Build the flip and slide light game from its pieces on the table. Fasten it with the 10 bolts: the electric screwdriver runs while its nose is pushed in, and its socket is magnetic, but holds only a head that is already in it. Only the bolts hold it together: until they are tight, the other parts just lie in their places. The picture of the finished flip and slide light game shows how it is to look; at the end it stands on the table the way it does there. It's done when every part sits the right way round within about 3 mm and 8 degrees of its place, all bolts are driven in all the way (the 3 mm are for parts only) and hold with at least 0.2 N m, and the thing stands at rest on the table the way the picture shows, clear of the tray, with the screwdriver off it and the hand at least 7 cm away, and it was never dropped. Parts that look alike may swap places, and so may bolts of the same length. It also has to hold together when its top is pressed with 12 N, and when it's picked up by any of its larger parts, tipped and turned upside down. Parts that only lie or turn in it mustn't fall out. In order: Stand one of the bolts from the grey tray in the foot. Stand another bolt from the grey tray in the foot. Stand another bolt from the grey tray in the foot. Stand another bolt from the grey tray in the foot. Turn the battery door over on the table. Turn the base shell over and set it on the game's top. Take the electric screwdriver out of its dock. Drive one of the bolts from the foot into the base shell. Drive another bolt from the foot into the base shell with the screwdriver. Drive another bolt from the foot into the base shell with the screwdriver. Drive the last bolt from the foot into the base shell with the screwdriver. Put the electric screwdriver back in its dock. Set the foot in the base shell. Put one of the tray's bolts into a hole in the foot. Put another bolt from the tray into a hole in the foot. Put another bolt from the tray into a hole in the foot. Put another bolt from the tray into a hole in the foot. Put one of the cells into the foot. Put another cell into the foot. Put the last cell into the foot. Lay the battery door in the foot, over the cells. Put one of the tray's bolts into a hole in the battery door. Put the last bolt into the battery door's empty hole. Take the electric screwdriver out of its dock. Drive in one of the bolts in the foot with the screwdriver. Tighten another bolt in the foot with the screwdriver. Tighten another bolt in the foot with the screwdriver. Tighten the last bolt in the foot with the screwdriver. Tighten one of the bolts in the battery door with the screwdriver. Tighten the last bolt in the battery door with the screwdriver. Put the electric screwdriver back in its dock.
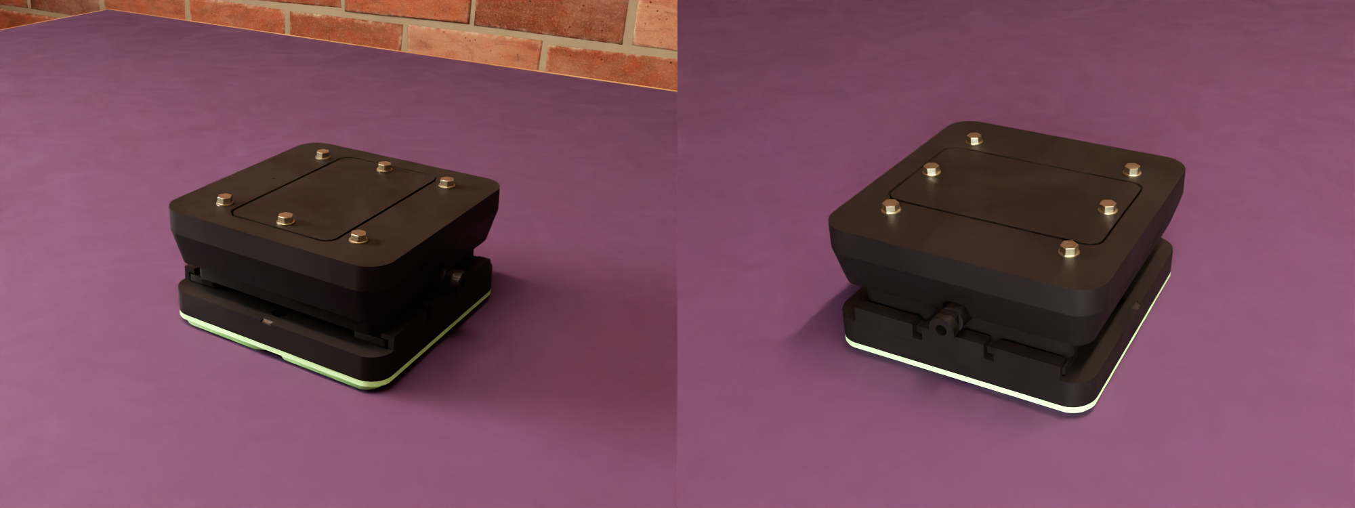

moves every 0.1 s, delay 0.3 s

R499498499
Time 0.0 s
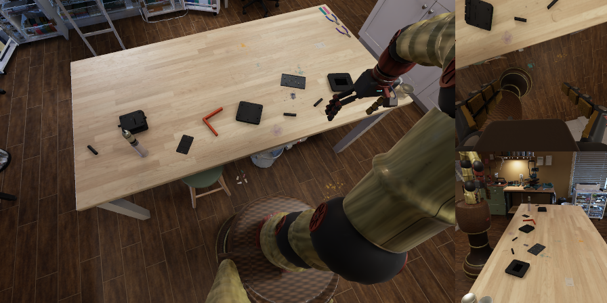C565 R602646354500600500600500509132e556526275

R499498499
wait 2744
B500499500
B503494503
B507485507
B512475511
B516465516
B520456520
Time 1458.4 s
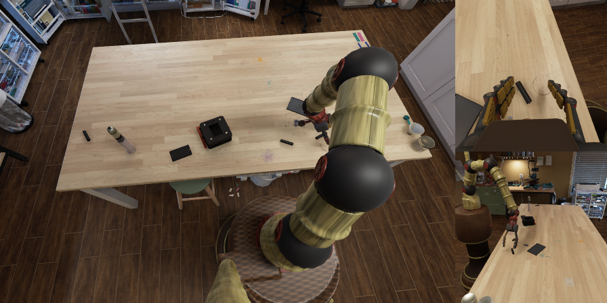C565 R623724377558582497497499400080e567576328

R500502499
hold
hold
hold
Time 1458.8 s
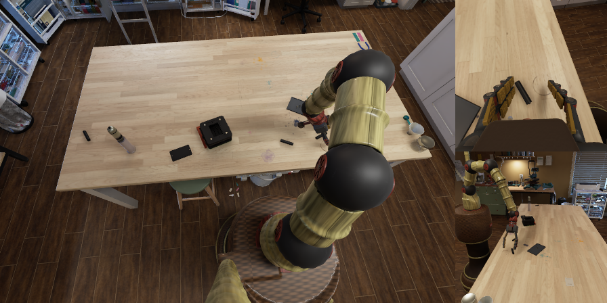C565 R624726377558581498497499400080e568578328

hold
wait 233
R499496500500502501500
R499492500500505502500
R499490501501512506500
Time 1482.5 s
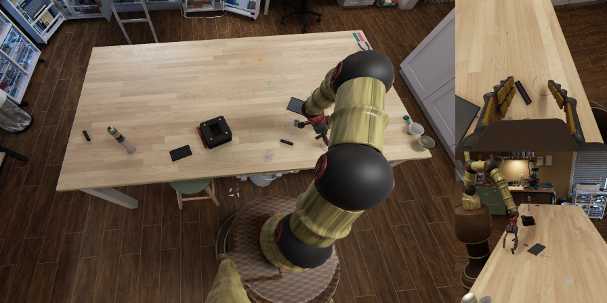C565 R624727377558581498498500400080e568578328

R498491501502521512500
R498493504504529517500
R498496505507535520500
R498498507510539521500
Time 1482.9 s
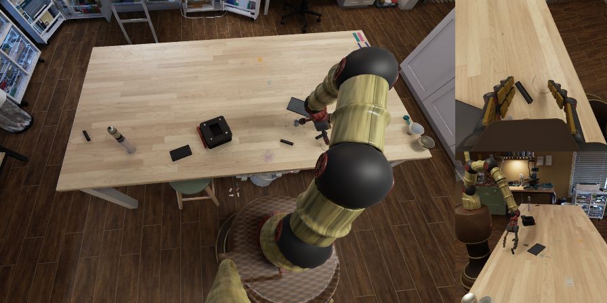C565 R624724378550586490481500402080e571576330

R498498507513540520500
R498498508515538517500
R498500507516534514500
R499501505513525509500
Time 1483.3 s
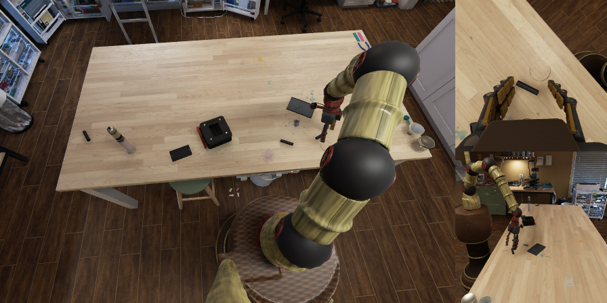C565 R622724380517597485435499424080e581575329

R499502502507513505500
R499502500
R499503500
R500502500500501500500
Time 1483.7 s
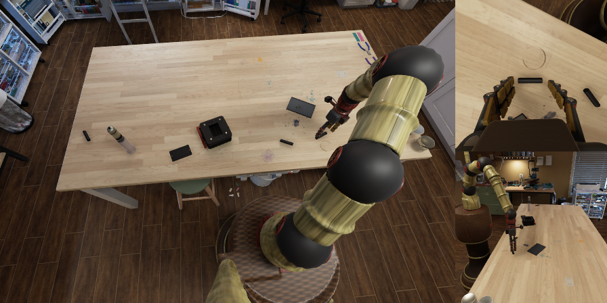C565 R622725383500600498413499451080e587574326

R500501499
hold
R499499499
hold
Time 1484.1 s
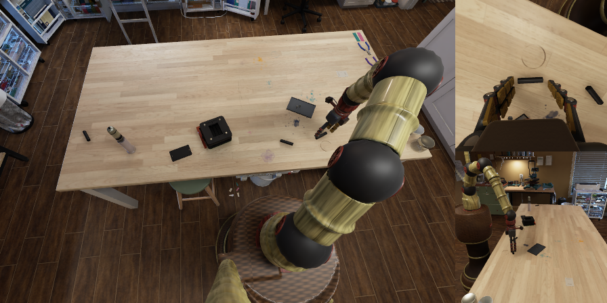C565 R622726383499600498412499453080e588575326

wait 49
R498502501
R497507504
R497509504
R499506502
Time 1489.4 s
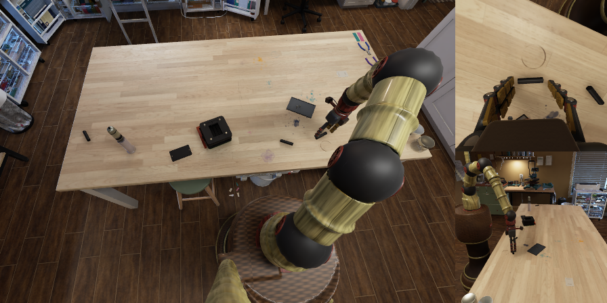C565 R622727383499600498412499453080e588576327

R499503500
R499502499
R499501499
R499500499
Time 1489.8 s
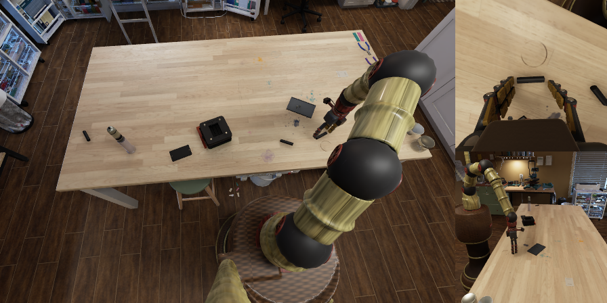C565 R621730385499600498412499453080e588579328

R499500499501499500480
hold
R500498499
hold
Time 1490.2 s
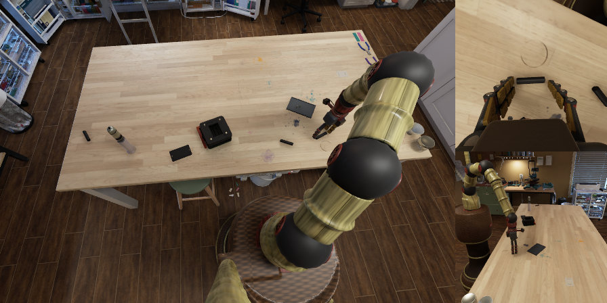C565 R621731385499600498412499453080e588579329

hold
hold
hold
hold
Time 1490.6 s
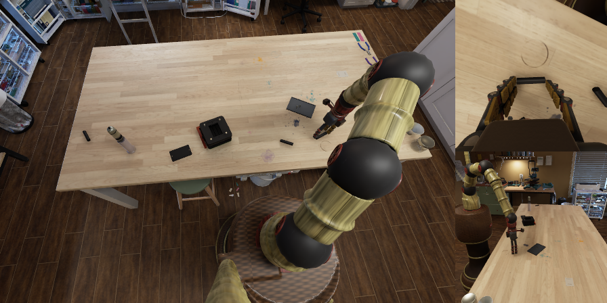C565 R621732385499600499412499452067e588579329

R499498499500500499490
hold
hold
hold
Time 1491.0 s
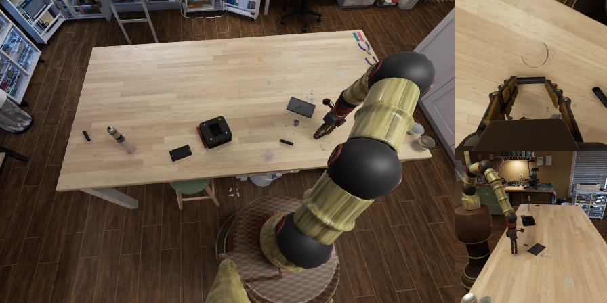C565 R621732385499600499412499452066e588579329

hold
hold
hold
hold
hold
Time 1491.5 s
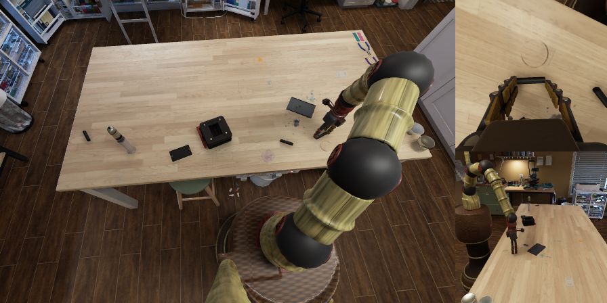C565 R621732385500600499412500452066e588579329

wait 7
R499493499
R498487499
R494474499500499500500
R487464499500497501500
R475460500500493500500
R461464500499489500500
R450472500499485500500
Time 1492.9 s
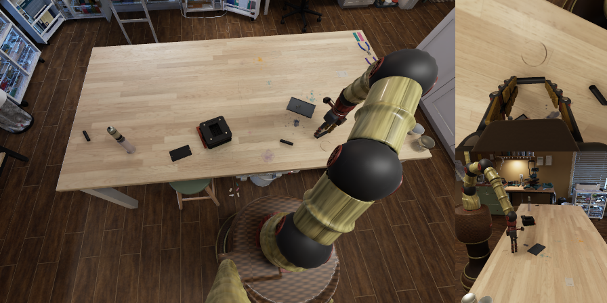C565 R620725385500600499413500451066e585573325

R446479500499484501500
R444488498500483501500
R443492497500483501500
R443496496500482501500
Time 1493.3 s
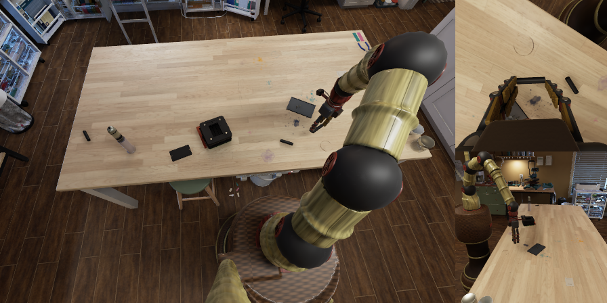C565 R604712386501600499422500437066e573562322

R444497498500482501500
R444498498500483501500
R443498499500483501500
R442498498500482501500
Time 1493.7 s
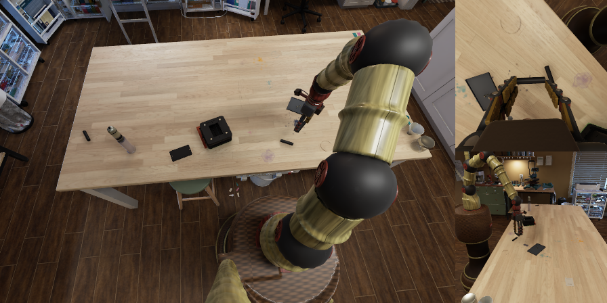C565 R584710385501600499437500422066e564558321

R443497499500482501500
R444498499500483501500
R445499500500483501500
R444499500499482501500
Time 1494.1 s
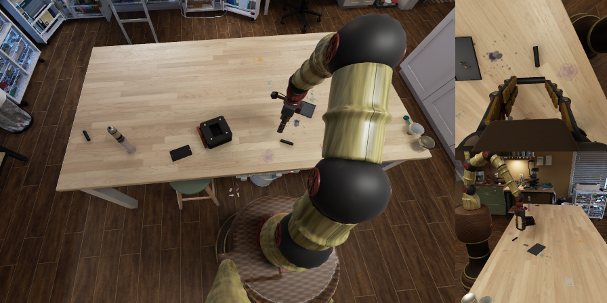C565 R561709385501600499459500409066e552556321

R443498500500482501500
R442498500500482501500
R443498500500483501500
R444498500500483501500
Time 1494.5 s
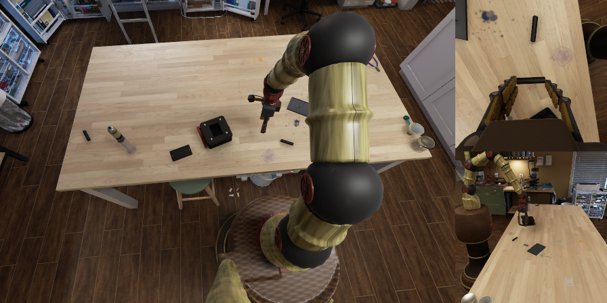C565 R536709385502600499486499401066e537556321

R445500500500483501500
R445501500500482502500
R445502500500482502500
R449504500500484501500
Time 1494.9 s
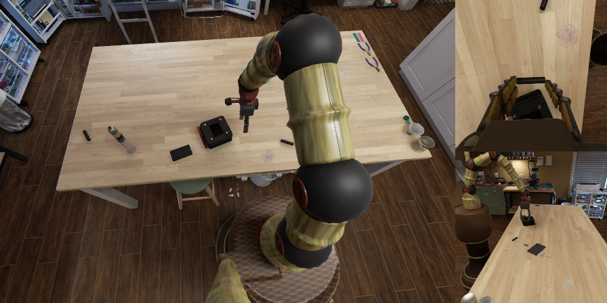C565 R512709385502600499510499401066e526557321

R456506499500486501500
R472505499500491501500
R488503499
R498501499500499501500
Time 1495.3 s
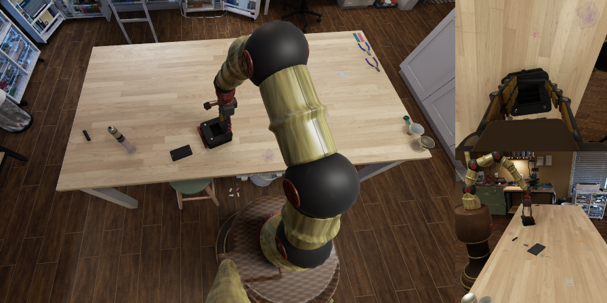C565 R491710385502600499533498406066e515561322

R500501499
R499501500
R498501500
hold
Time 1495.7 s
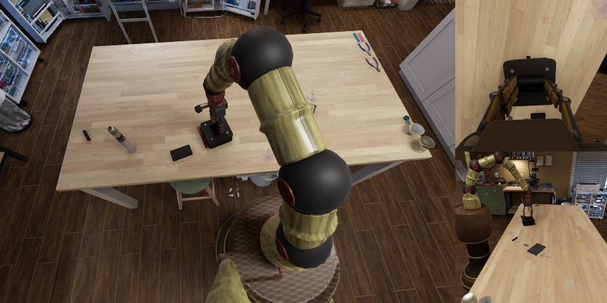C565 R486712385501600499539498408066e513562322

hold
hold
hold
hold
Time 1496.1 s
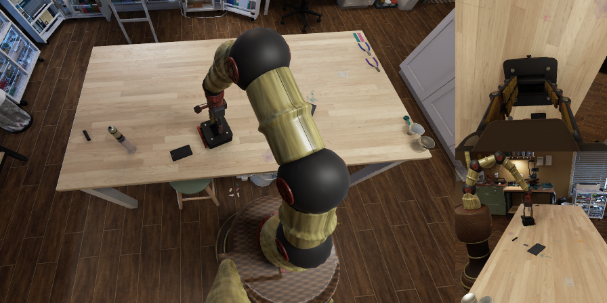C565 R485713385501600499539498408066e512563323

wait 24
R502500499
R502502499
R502504499
R501503499
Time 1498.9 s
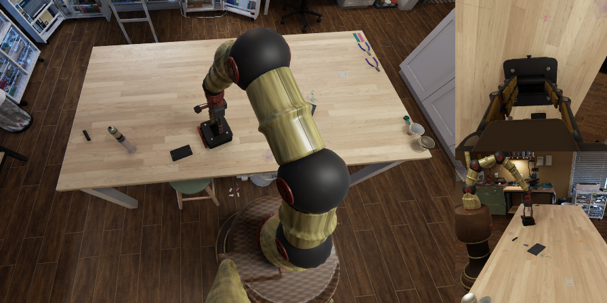C565 R485713385501600499539498408066e512563323

R501503499
R500503499
R500503499
R501502499
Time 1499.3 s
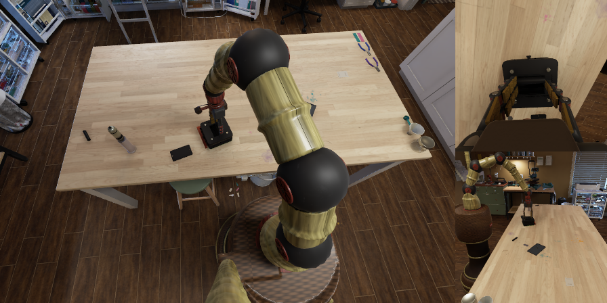C565 R485715385501600499539498408066e512564324

R501501499
R501501499
R501501499
hold
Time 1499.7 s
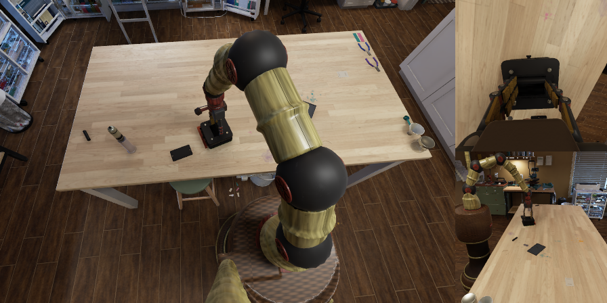C565 R485717385501600499539498408066e512565324

hold
R501498499
hold
hold
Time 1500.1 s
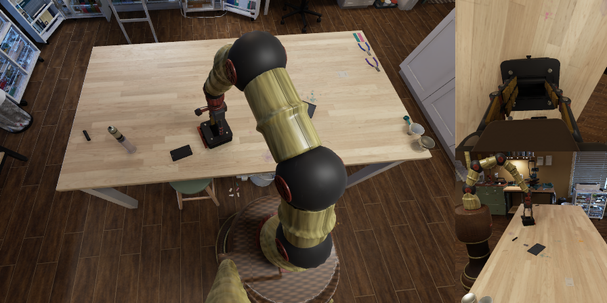C565 R485717385501600499539499408066e512565325

hold
hold
hold
hold
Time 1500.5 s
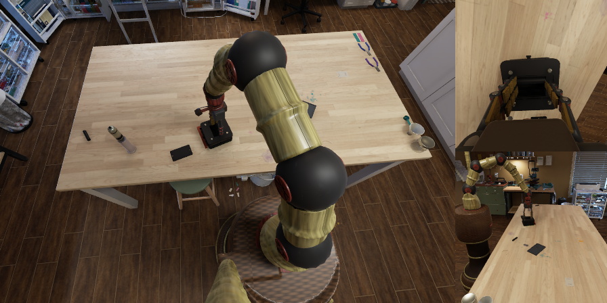C565 R485717385501600499539498408066e512565325

hold
hold
hold
hold
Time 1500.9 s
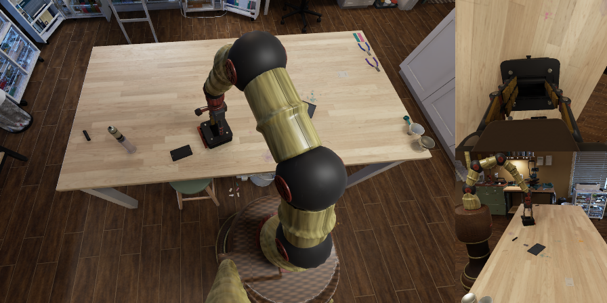C565 R485717385501600499539498408066e512565325

hold
hold
hold
hold
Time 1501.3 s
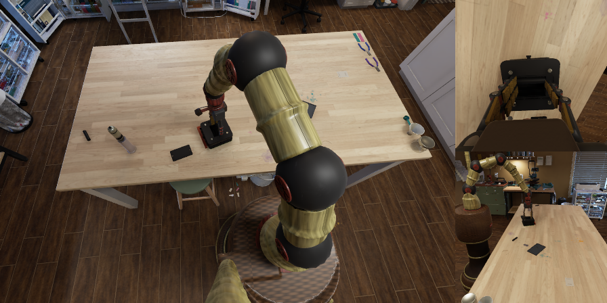C565 R485717385501600499539498408066e512565325

hold
hold
hold
hold
